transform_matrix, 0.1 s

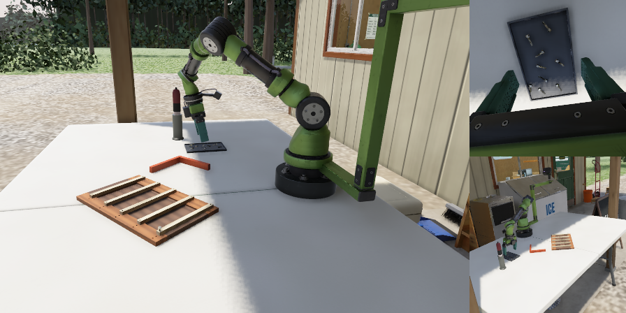R 239 -391 55, -21 0 -98, 0 100 0, 94. Camera 393 787 382, -22 -92 -33, -97 22 2
matrix: -0.977 -0.003 -0.215 0.239 -0.003 1.000 0.001 -0.391 0.215 0.001 -0.977 0.055; gripper: 0.094

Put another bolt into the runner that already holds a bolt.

matrix: -0.978 -0.012 -0.206 0.240 -0.013 1.000 0.007 -0.391 0.206 0.010 -0.978 0.055; gripper: 0.054
